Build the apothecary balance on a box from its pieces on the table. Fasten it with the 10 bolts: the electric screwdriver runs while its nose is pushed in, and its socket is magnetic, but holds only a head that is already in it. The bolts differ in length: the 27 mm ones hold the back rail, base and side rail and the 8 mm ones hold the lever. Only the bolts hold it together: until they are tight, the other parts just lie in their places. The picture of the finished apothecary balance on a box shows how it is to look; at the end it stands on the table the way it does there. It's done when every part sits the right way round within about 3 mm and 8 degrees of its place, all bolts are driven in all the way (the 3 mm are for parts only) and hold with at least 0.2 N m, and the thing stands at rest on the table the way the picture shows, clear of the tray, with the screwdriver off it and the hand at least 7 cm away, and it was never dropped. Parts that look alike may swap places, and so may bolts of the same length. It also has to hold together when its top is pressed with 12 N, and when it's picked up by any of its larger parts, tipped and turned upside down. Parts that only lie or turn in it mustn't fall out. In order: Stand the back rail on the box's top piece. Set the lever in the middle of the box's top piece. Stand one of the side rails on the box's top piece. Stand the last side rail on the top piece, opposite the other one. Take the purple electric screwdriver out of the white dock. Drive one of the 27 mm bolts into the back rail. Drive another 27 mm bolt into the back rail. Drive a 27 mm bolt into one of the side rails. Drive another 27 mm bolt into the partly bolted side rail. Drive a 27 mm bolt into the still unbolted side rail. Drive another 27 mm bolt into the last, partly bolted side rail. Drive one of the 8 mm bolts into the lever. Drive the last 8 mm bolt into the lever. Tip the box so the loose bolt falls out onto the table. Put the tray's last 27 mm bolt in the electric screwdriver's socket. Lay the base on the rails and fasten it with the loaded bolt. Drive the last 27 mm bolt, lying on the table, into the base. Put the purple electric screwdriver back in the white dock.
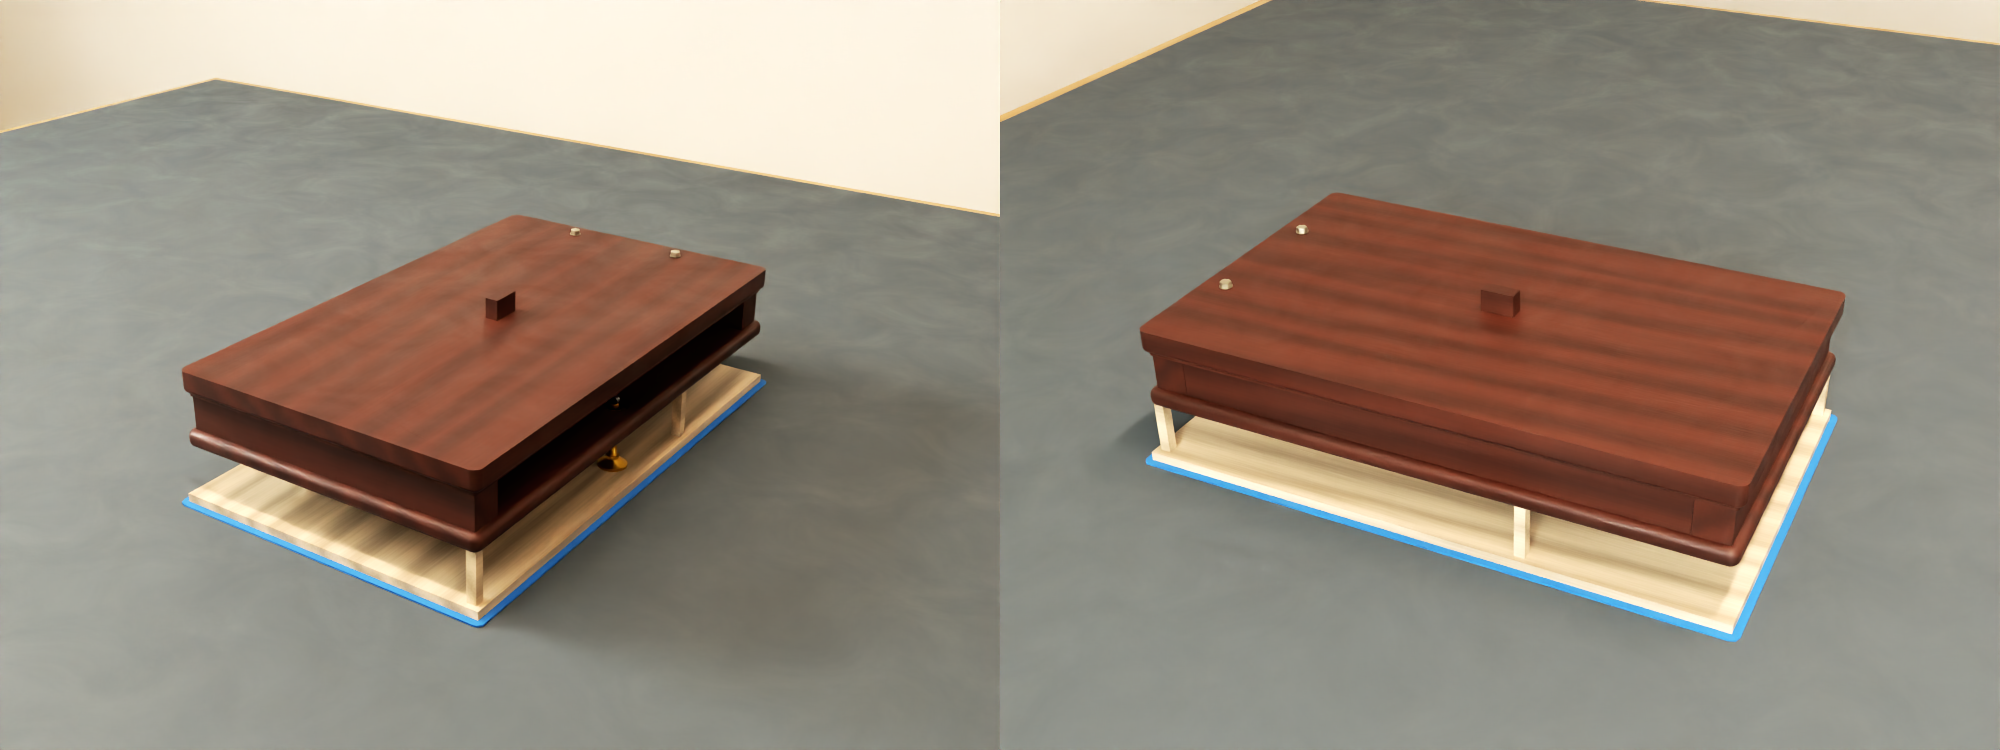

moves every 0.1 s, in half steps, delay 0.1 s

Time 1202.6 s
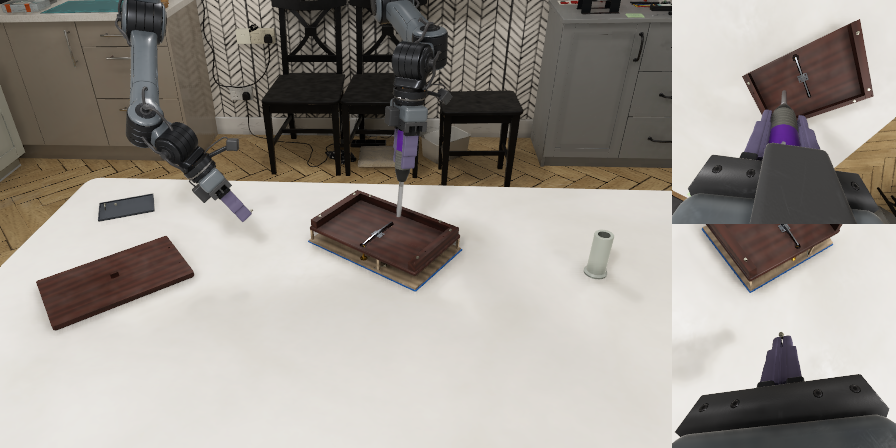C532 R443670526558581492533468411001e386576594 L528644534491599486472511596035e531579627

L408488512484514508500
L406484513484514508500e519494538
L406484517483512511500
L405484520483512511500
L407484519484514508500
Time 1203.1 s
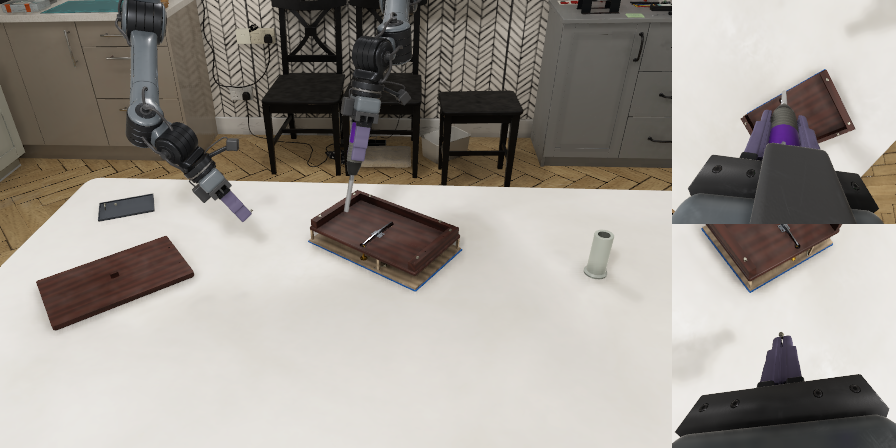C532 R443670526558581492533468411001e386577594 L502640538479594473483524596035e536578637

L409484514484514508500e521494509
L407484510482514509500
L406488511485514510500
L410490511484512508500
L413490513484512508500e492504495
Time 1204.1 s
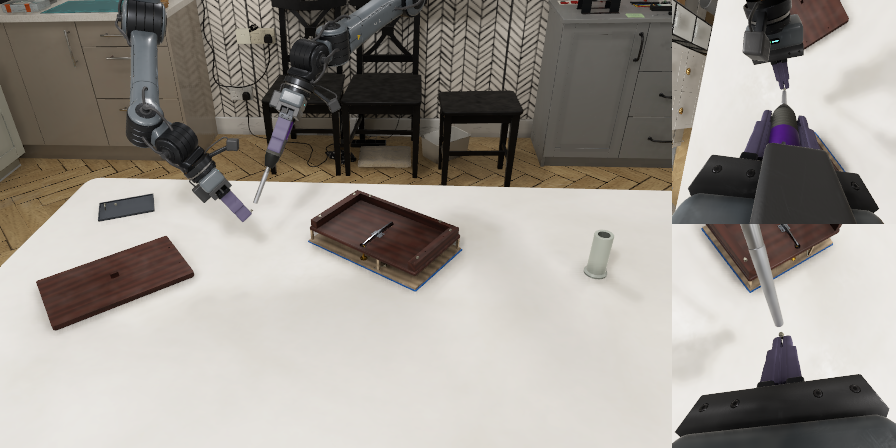C532 R443670526558581492533468411001e386577594 L459638543461582458498545589035e538578636

L494504502
R500498500
R500500500 L500500500
R500500500
hold
L502498499
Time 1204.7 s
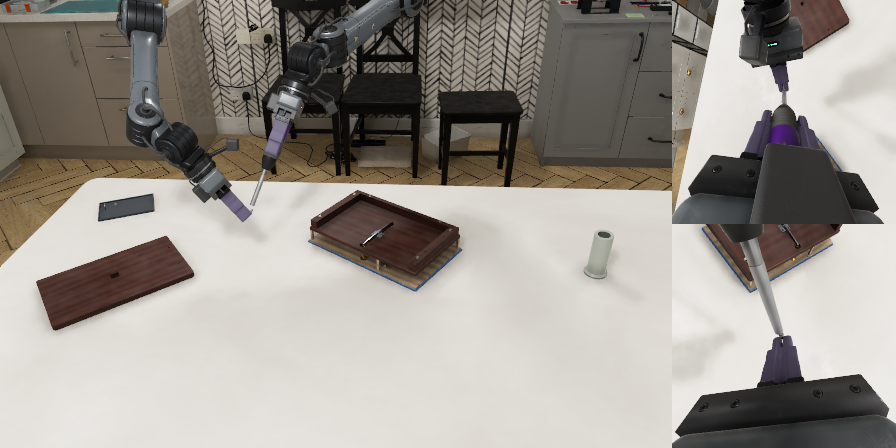C532 R443669526558581492533468411001e386577594 L458639543461581457498546589035e537578635

hold
hold
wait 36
L500500500
L501504497
L501504497
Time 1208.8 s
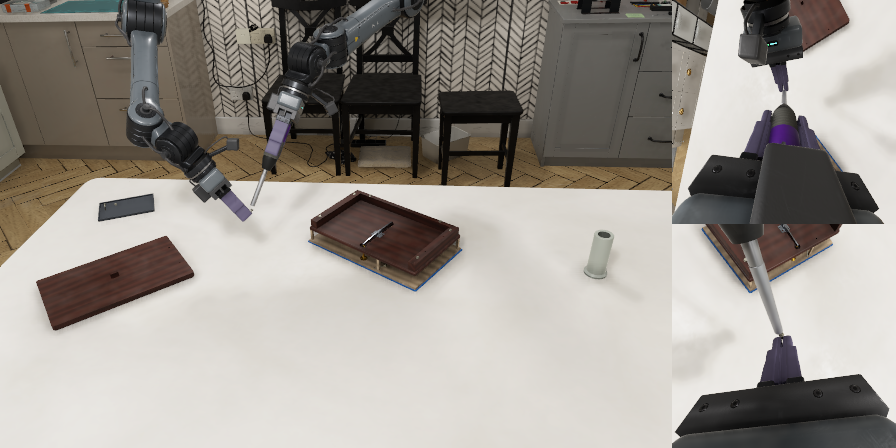C532 R443669526558581492533468411001e386577594 L458639543461581457498545589035e538578635

L499504496
L497504497
L497502497
L499500496
L497502499
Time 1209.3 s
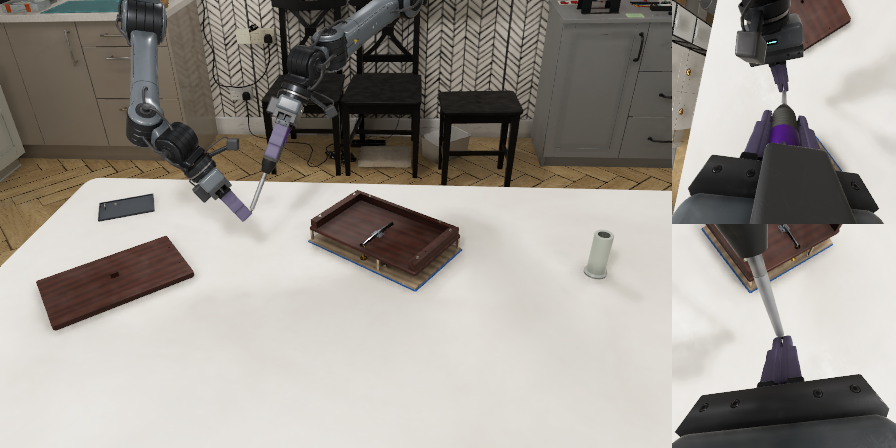C532 R443669526558581492533468411001e386577594 L458641542461582457498545589035e537578634

L497502499
R500498500 L497500497
hold
L502500495
L503502497
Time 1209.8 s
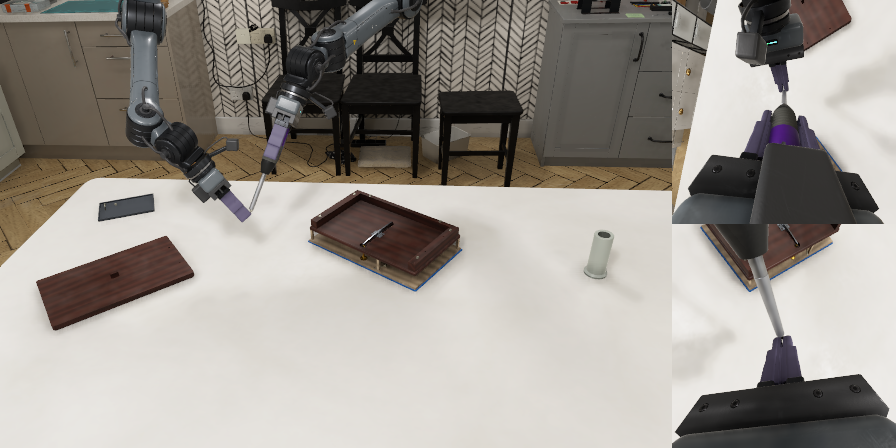C532 R442670526558581492533468411001e386577594 L458641542461582457498545589035e536578634

L501502497
L497500499
hold
hold
hold
hold
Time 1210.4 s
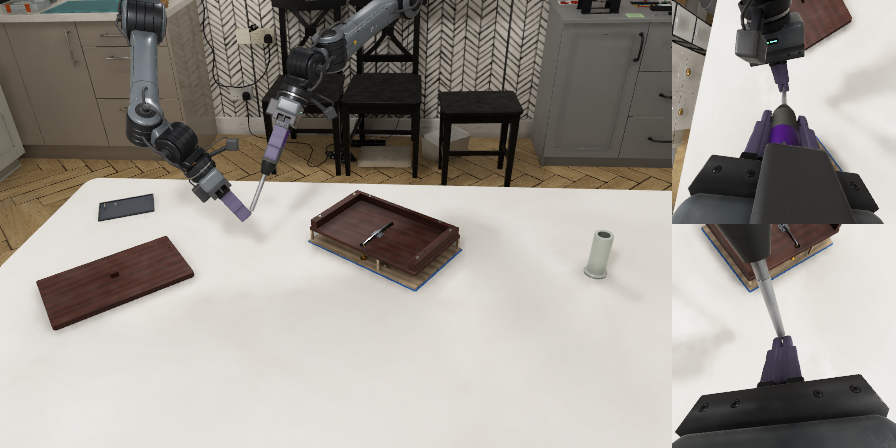C532 R443669526558581492533468411001e386577594 L458641541461582457498545589035e536578633

hold
hold
hold
hold
hold
hold
hold
hold
hold
hold
hold
hold
hold
hold
hold
hold
hold
hold
L497500499
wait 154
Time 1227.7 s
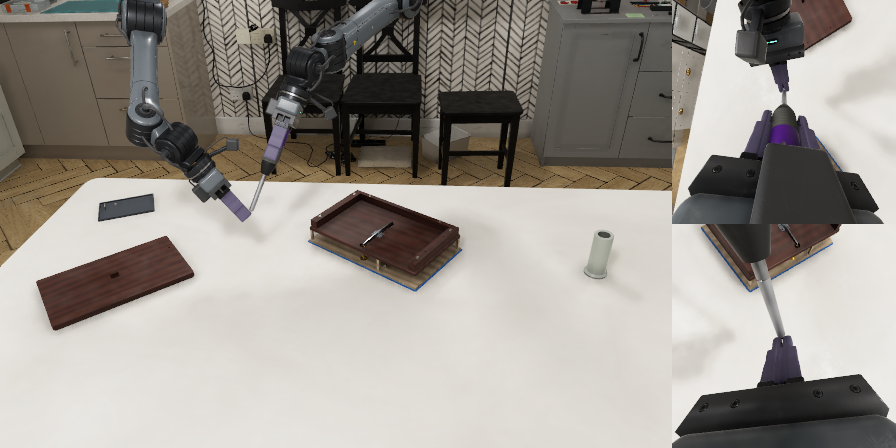C532 R442669526558581492533468411001e386577594 L458641541461582457498545589035e536578633

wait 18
R503500501500500500518
hold
hold
hold
L499500498
hold
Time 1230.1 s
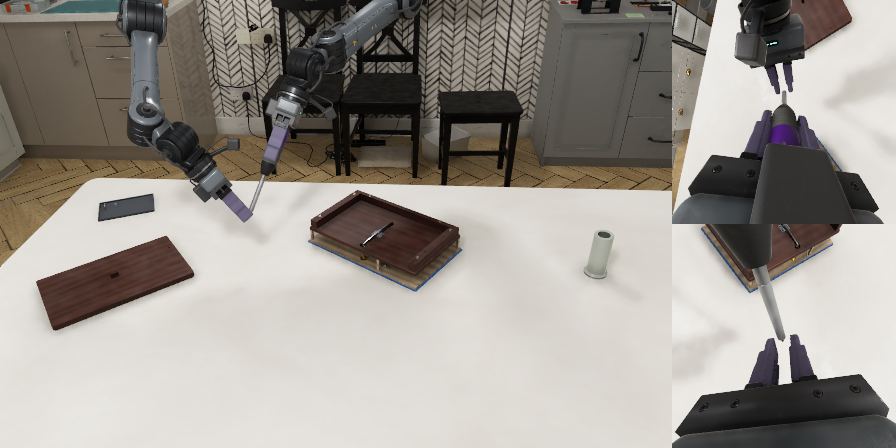C532 R443669526558581492533468411019e386577595 L457642541461581457498545589035e536578633

hold
R497500499
R496498500
R494492500
R490486502
R484482504
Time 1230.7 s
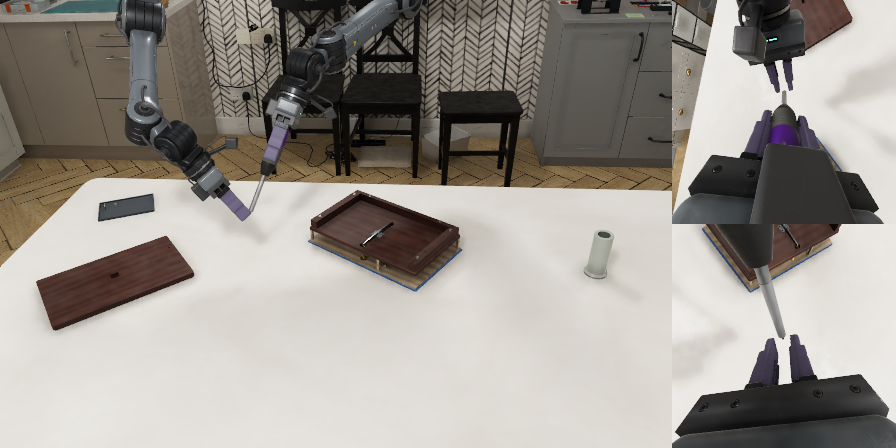C532 R442668526558581492533468411019e386576595 L457642541461581457498545589035e536578633

R484480504
R488484502
R492488501
hold
hold
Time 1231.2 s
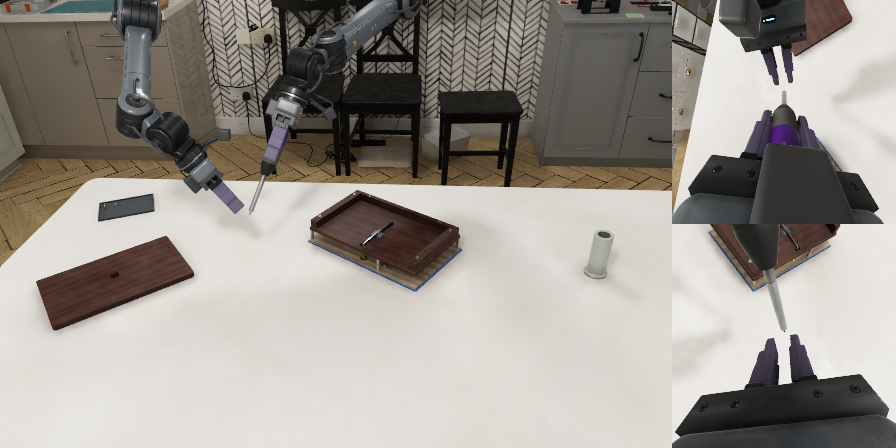C532 R438664527558581492533468411019e383576597 L457642541461581457498545589035e536578633

hold
hold
hold
hold
hold
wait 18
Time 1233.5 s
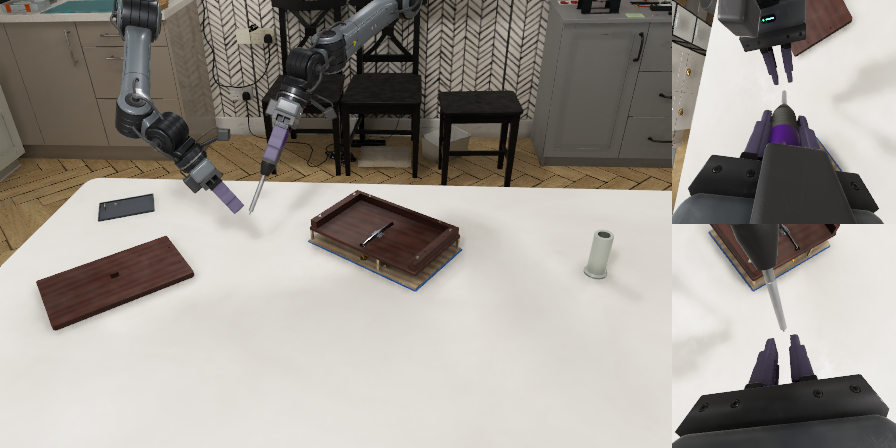C532 R438664527558581492533468411019e383575597 L457642541461581457498545589035e536578633

hold
hold
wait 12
R496500501 L502498499
R490504506500496500500 L510498498502500499500
R478508515499490503500 L523500498505500496500
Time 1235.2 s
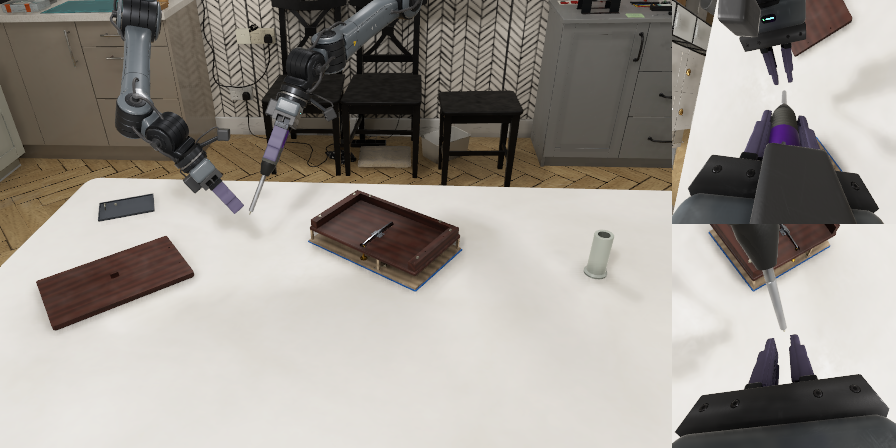C532 R438664527558581492533468411019e382575597 L458642541461581457498546589035e536578633

R463510525498484505500 L535502497508500493500
R446514538498478507503 L547504495510500492500
R433518548497472510500 L555508493513502489500
R429520554495468510500 L564510492514500486500
R426522552495468510500 L566508494514500486500
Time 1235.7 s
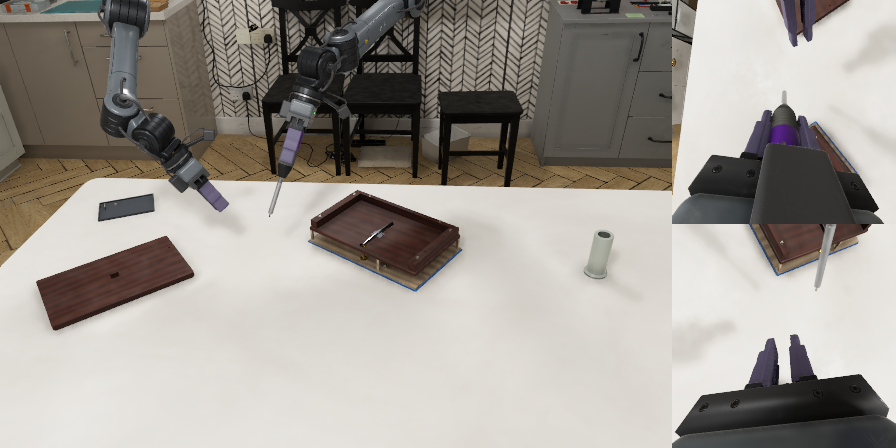C532 R426667536554584500550468419019e375573598 L468643540467587465501538593035e539578632

R425524551497468510503 L566506494516500487500
R425524551497468510494 L567504489516500487500e483502494
R425522551495466510500 L567506489514500486500
R425522555495466510500 L564506492514500486500
R425522555497468510500 L565504492516500485500
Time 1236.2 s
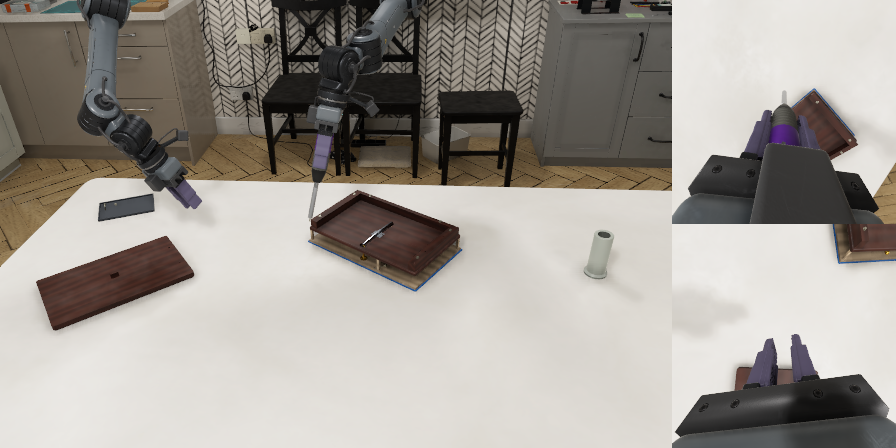C532 R405674550543589512575472441017e364567599 L487645538479595478505524597035e537579630

R422522554497470510500 L564502488516500487500
R422524554495468510500 L566502487516498487500
R423524556495468510500 L567502489516500485500
R425522555495468510503 L563502491514500486500
R425518551495468510500 L557504491513500489500
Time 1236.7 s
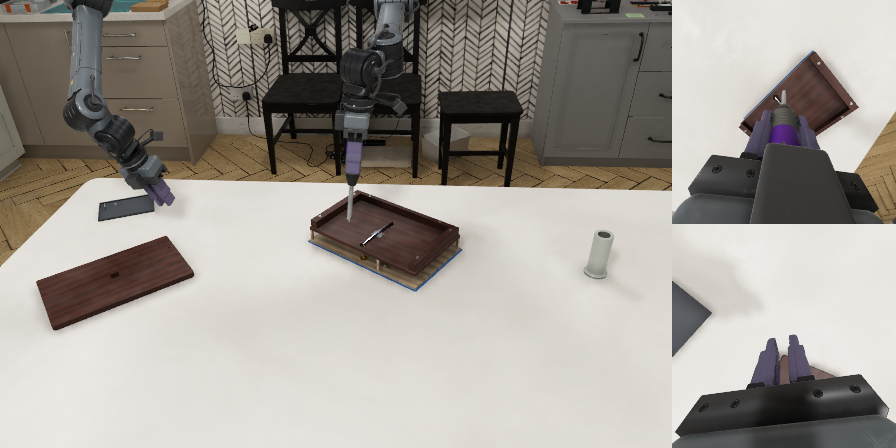C532 R384680565530593520592478468016e355560601 L505646535492599493507508599035e532579624

R425518551495468510497 L546510493511500489500
R425522551495468510500 L536516493508500493500
R425526549496468512493 L525522497504500494500
R423526549496468512500 L510526498501500497500
R423522549497468510500 L504526499
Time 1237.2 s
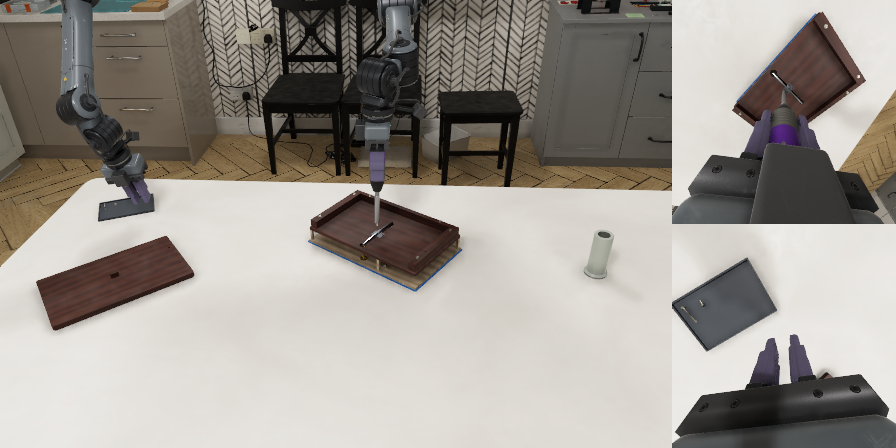C532 R363686579513596523599487499012e350555603 L517651533500600502507498600035e534579617

R422520548497468510500 L502520499
R425520544495470510500 L500514500
R436518544495474510500 L500510500
R449516539497478508503 L500506500
R466512524498484505500 L500502500
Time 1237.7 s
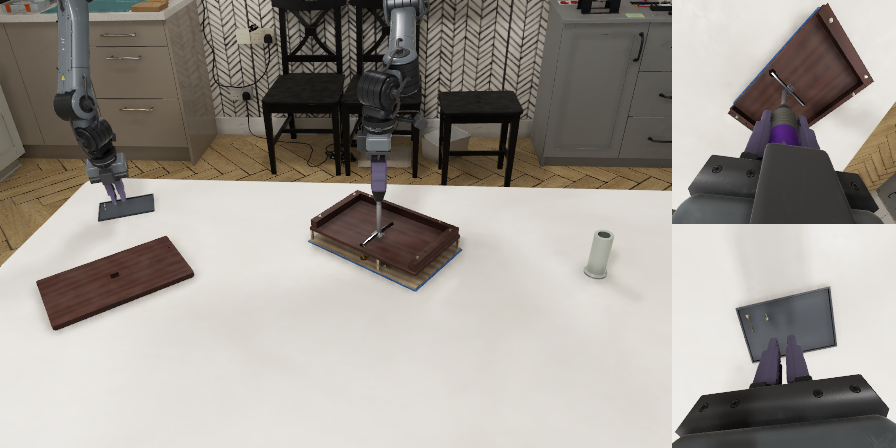C532 R342692592497598521596497528012e348553605 L517656533501600502507498600035e537579615

R481506512499490503500
hold
R498500501498498501503
R499500498498500501496
R500500500
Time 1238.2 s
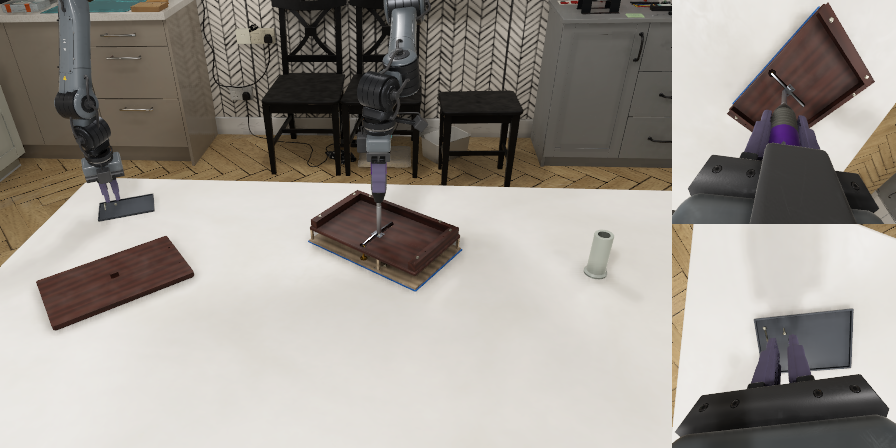C532 R337694596493598519593499536015e348553606 L517657533501600502507498600035e538579615

hold
hold
hold
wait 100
R500502504 L502500499
R497506510 L503502501
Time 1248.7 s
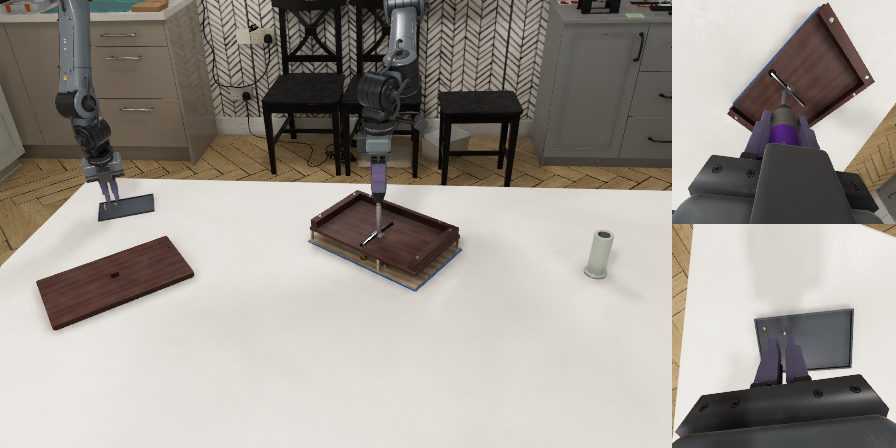C532 R337694596493598519593500536011e348553606 L517657533501600502507498600035e538579615

R495510519 L501504502
R489512528 L500504500
R489514528
R496516519 L500500500
R500516506
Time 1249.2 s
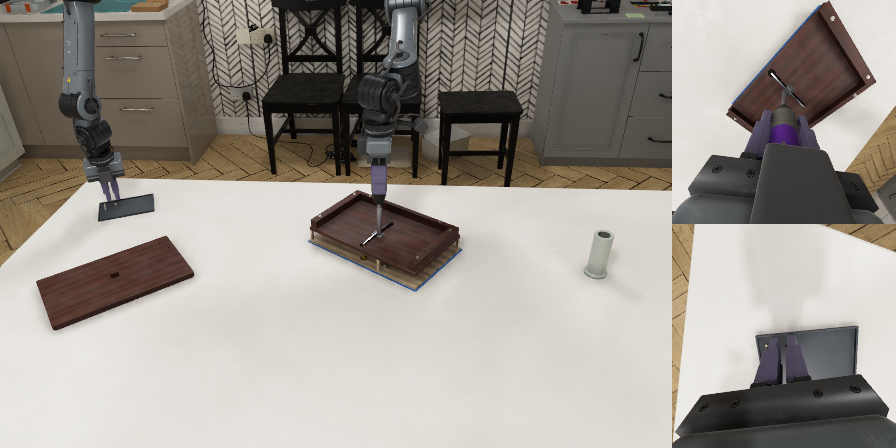C532 R335697602493598519593499536011e350555607 L517658533501600502507498600035e538579615

R500514500
R500510500
R502508499
R498504501
hold
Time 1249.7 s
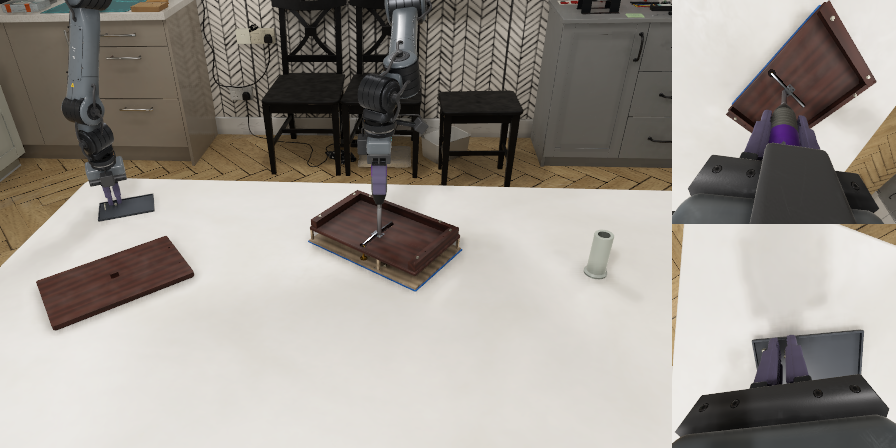C532 R335700603493598519593500536011e354559605 L517658533501600502507498600035e538579615

hold
hold
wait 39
L500502500
L500506500
L500510500
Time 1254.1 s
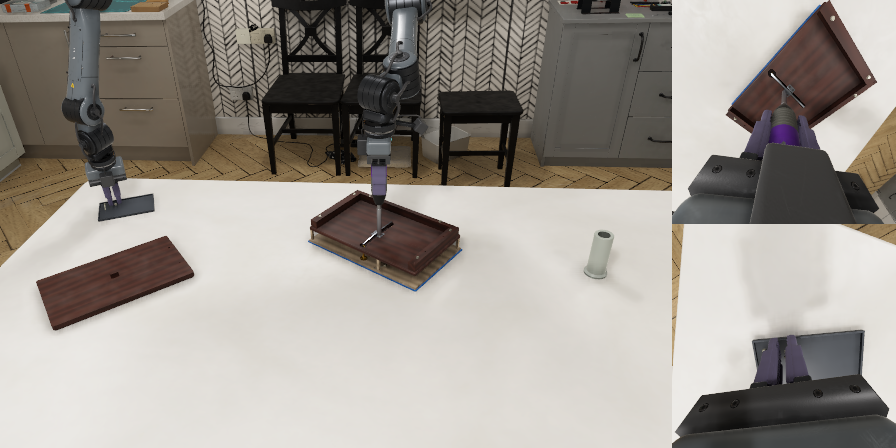C532 R335700603493598519593500536011e354559605 L517659533501600502507498600035e539579615

L500512500
hold
hold
hold
hold
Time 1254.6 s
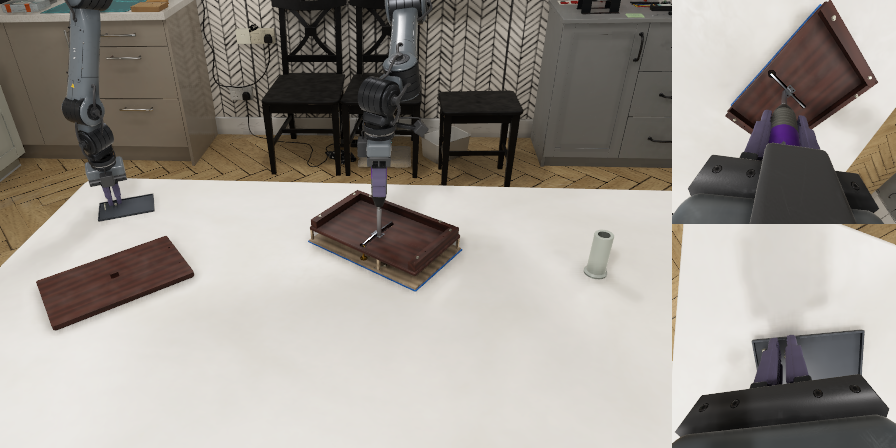C532 R335700603493598519593500536011e354559605 L517659533500600502507498600035e538579614

hold
L501508502
L499510503
hold
L501508502
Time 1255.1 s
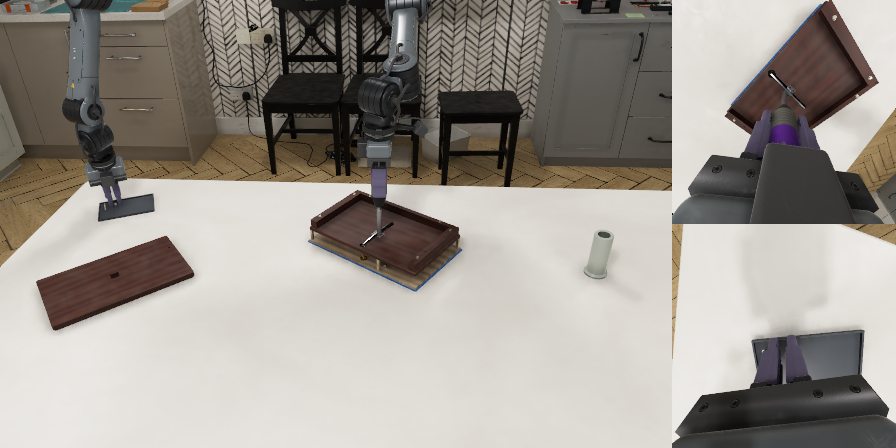C532 R335700603493598519593500536011e354559605 L517660533501600502507498600035e539579614

R500500500500500500488 L501508502
hold
L499510503
hold
hold
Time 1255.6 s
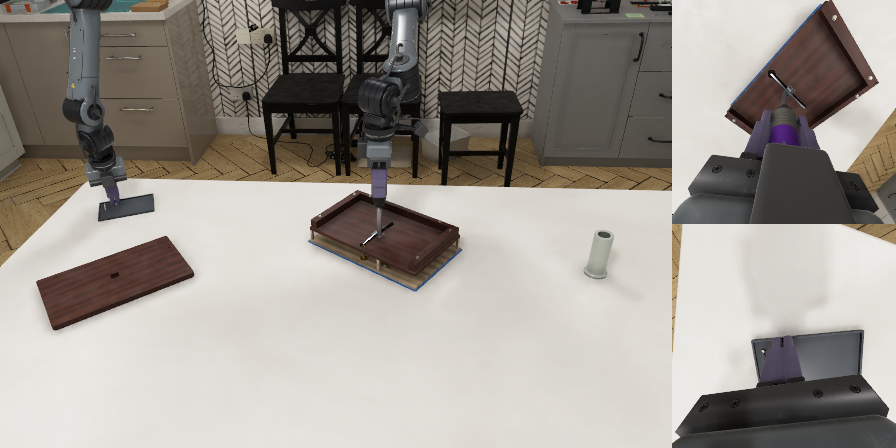C532 R335700602493598519593500536002e354559605 L517660533501600502507497600035e538579614

hold
hold
hold
hold
hold
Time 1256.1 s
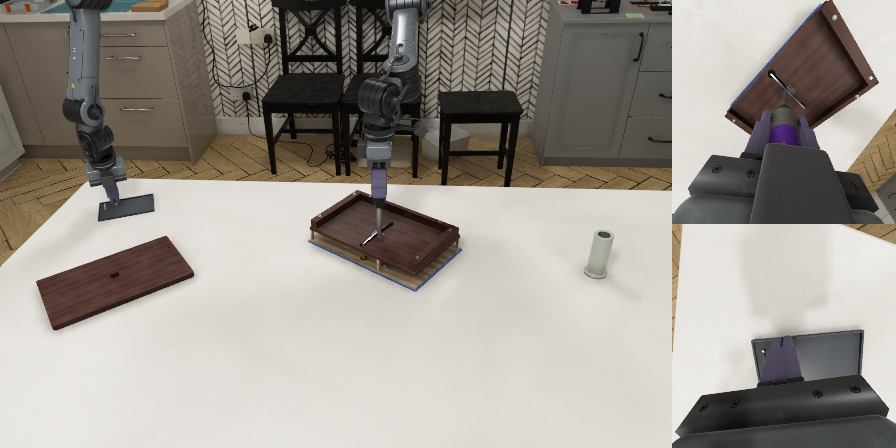C532 R335700602493598519593500536001e354559605 L517660533501600502507498600035e539579614

hold
hold
L501510502
hold
hold
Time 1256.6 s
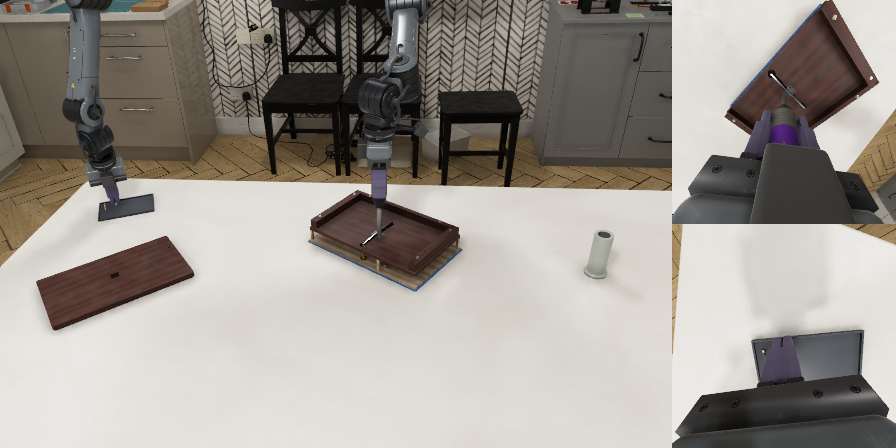C532 R335700603493598519593500536001e354559605 L517660533500600503507497600035e539579614

hold
hold
hold
hold
hold
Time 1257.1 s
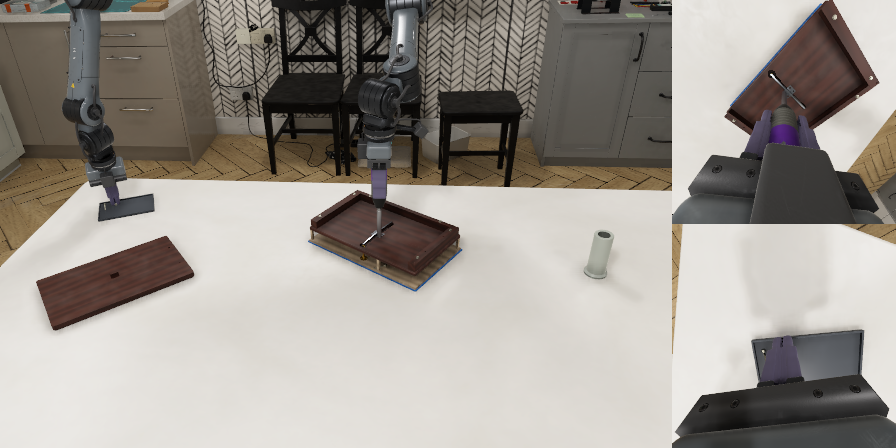C532 R335700603493598519593500536001e354559605 L517660533500600502507498600035e539579614

hold
hold
R500494500 L499510503
R500486500
R503480497498498501500
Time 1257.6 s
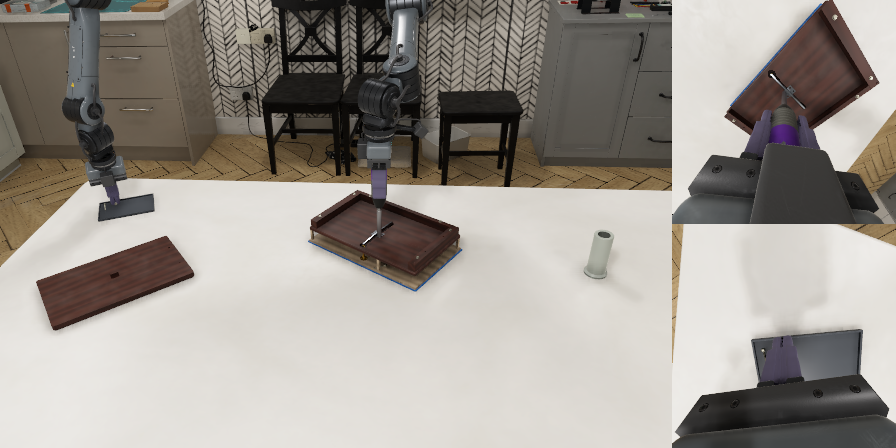C532 R335699602493598519593500536001e353558606 L517660533501600502507498600035e539579614

R511476489496496500500
R531474479490492495500e469466514
R549472470485488495500 L501510502
R565476462478484493500
R575482451474482493500
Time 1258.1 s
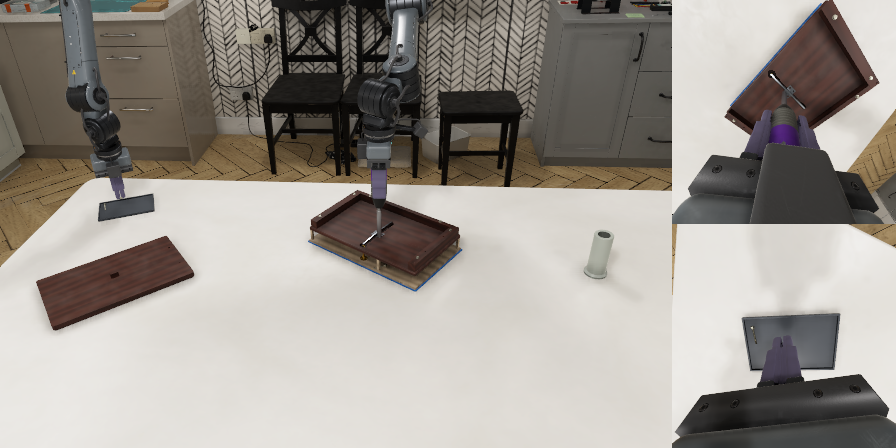C532 R344692597494599510590501543001e346550610 L517660533501600503507497600035e539579614

R580486447473482491500
R584488446473480491500
R583488444473480491500
R581486443473480491500
R582486440472480494500
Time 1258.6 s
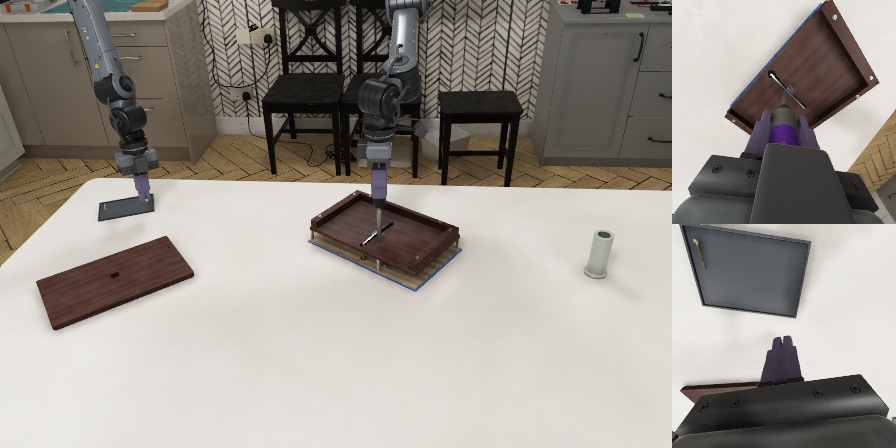C532 R366688582503599484581507558001e345548614 L517660533500600502507497600035e539579614

R588486438472480494500
R590484439473480491500
R585482441473480491500
R583482444473482491500
R580482447473482491500
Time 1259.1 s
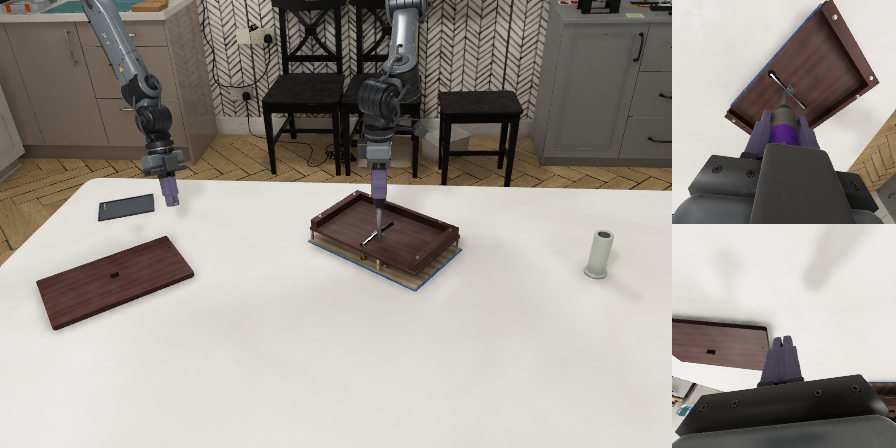C532 R390684565515591461570519569001e350553614 L517660533501600502507497600035e539579614

R582482447471480492500
R585484448472480494500
R587482449474480493500
R587480449473480491500
R586482450473480491500
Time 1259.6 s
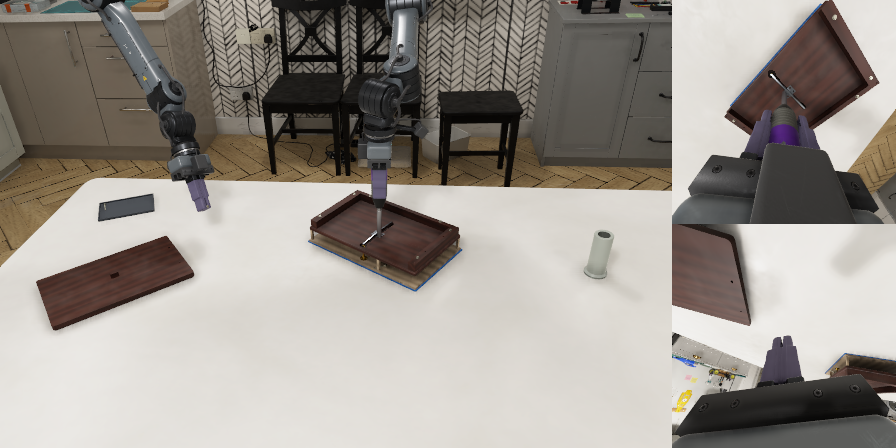C532 R414678550530576443558533575001e358561613 L517660533500600503507497600035e539579614

R584486450474480493500
R574484454476482492500
R562482461480486493500
R545486472485488495500
R529490480490492497500
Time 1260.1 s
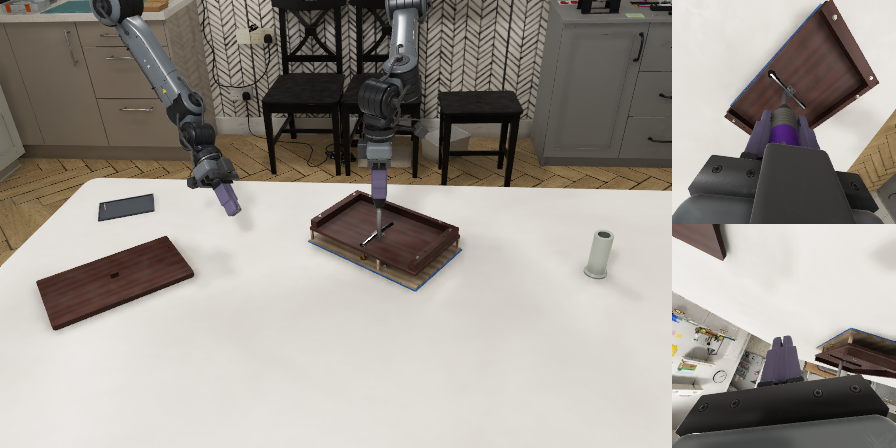C532 R435674538545560434548547574001e368568607 L517660533501600502507497600035e539579614

R513494490496496500500
hold
hold
hold
hold
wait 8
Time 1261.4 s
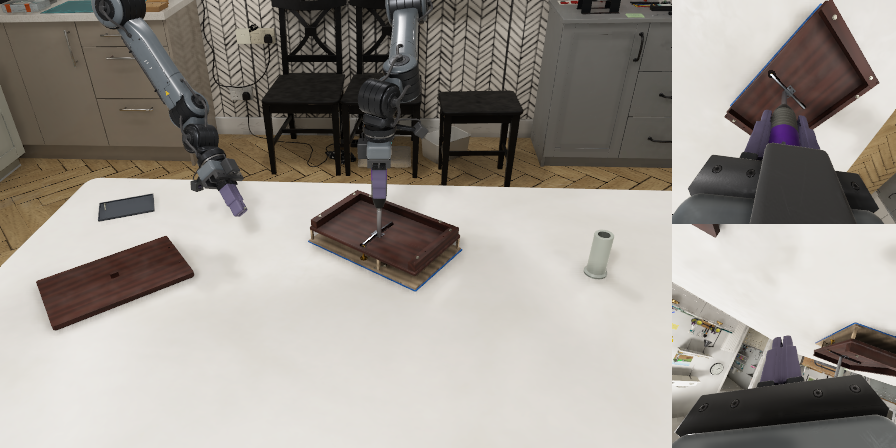C532 R437673536547557433546549574001e370569606 L517660533500600503507497600035e539579614

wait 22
L499508503
L499502503
L499490503
L498478501
L490468502500500504500
L478462504498502511500
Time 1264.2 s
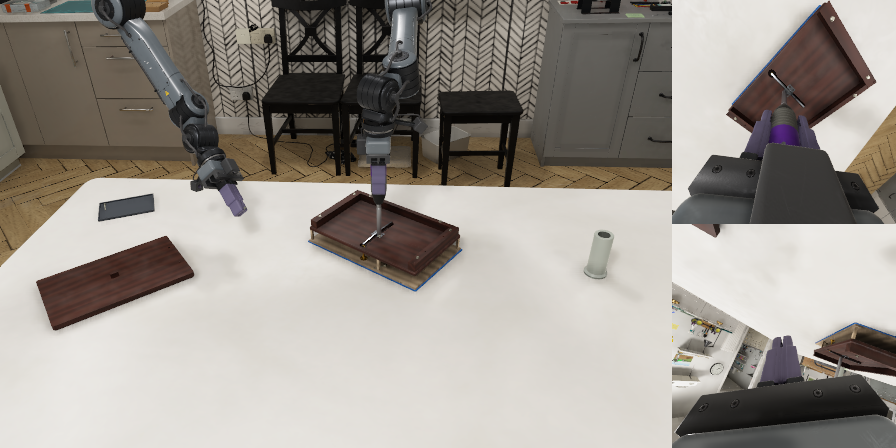C532 R437673536547557433546549574001e370569606 L517657533500600502507498600035e538579615

L461466511495502515500
L446476517493502520500
L434484519493504526500
L427486522492504529500
L423484523493504531500
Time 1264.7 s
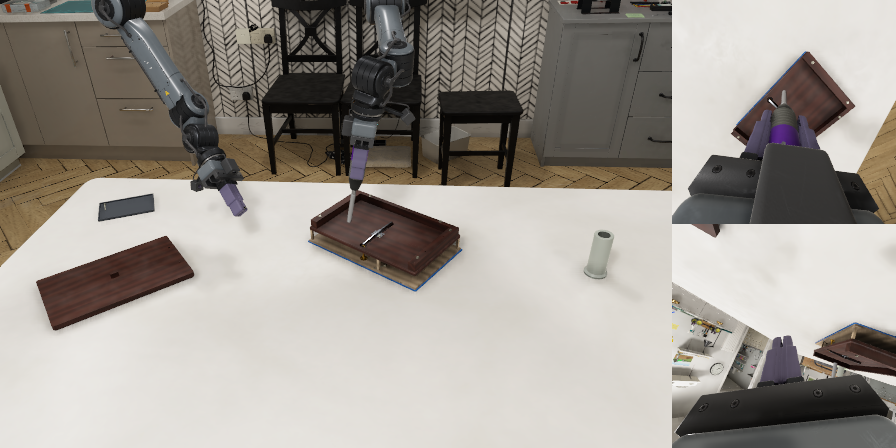C532 R437673536547557433546549574001e370569606 L503650537481598497510505599035e526579623

L422480526491504531500
L421478522491504531500
L423480522493502531500e465492516
L426482518492502529500e496498512
L434490517493504526500
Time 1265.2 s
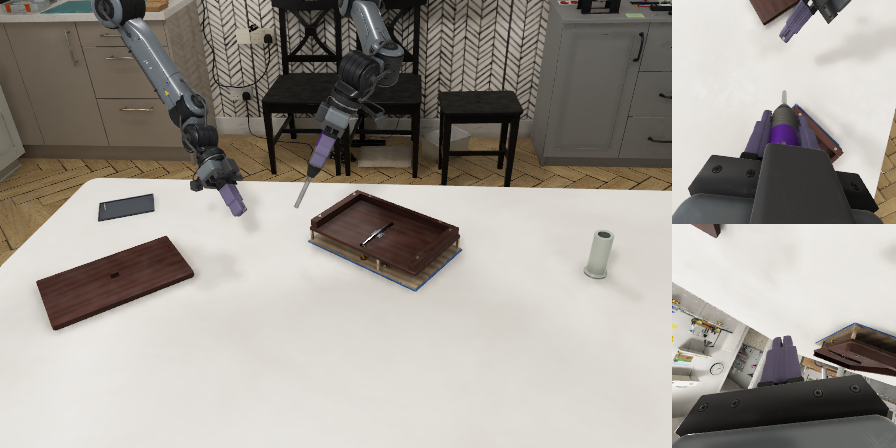C532 R437673536547557433546549574001e370569606 L481645544453588490509517598035e511577630

L446498515493504522500
L458504508495502515500
L474508504498500507500
L485510499
L493508498
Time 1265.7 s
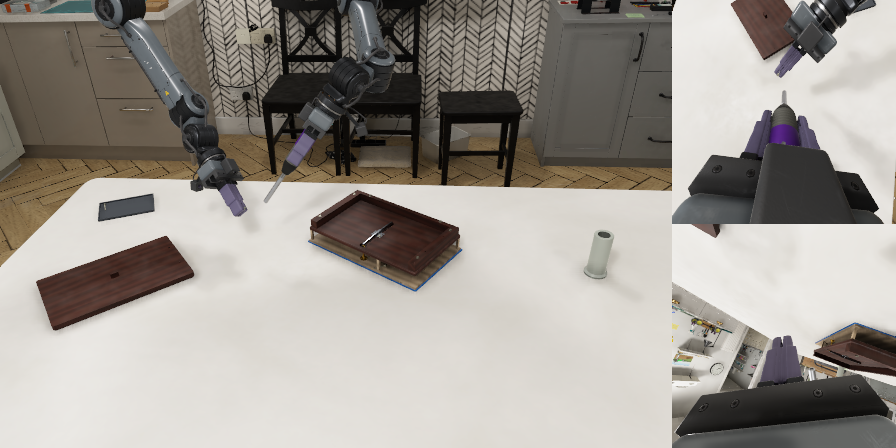C532 R437673536547557433546549574001e370569606 L469645546441580487508522597035e510577633

hold
hold
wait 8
L500498500499500503500
hold
hold
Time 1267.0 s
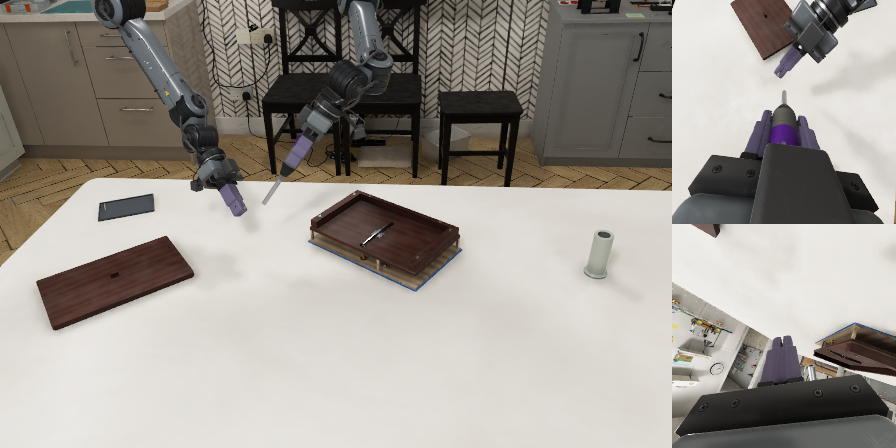C532 R437673536547557433546549574001e370569606 L469646546440579487508522597035e511577633

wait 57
L497498499
L496498500499500498500
L489496500499500496500
L484492502496498495500
L478488500493496494500
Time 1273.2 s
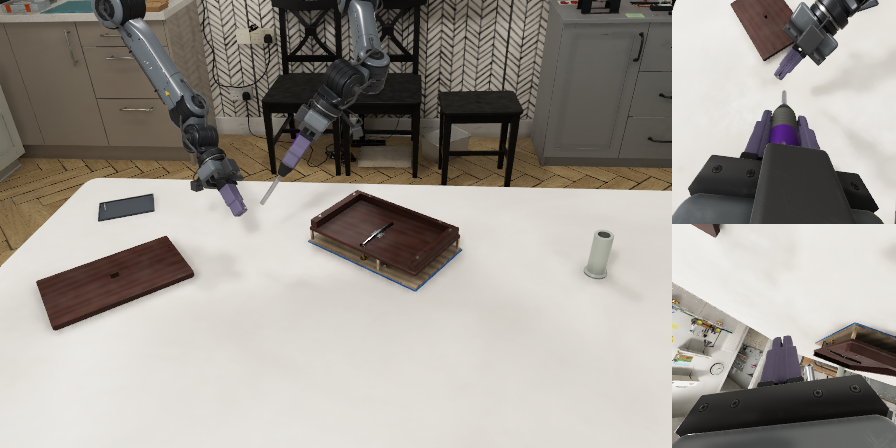C532 R437673536547557433546549574001e370569606 L467646546442580486508523597035e511576633

L472488500493494492500
L468486500492494490500
L467486502495496491500
L471486503495496493500
L477488501493496494500
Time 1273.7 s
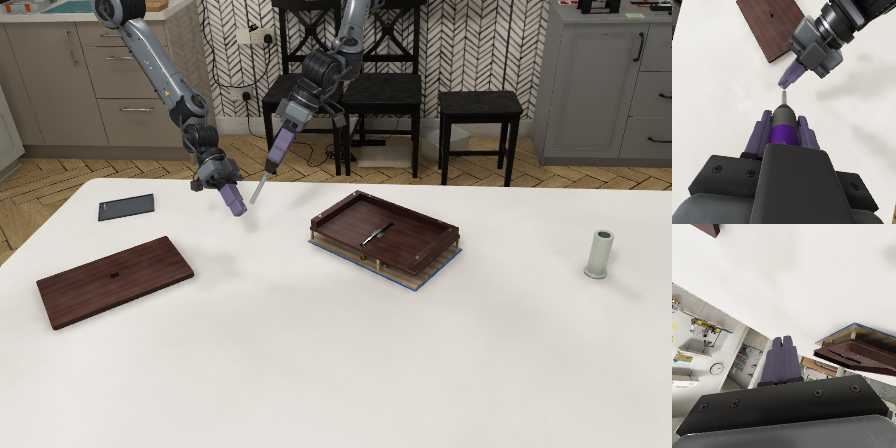C532 R437673536547557433546549574001e370569606 L459643546449584479506528596035e513576640

L484492502496498495500
L490494502497498497500
L493494498
L496496500
L497496499
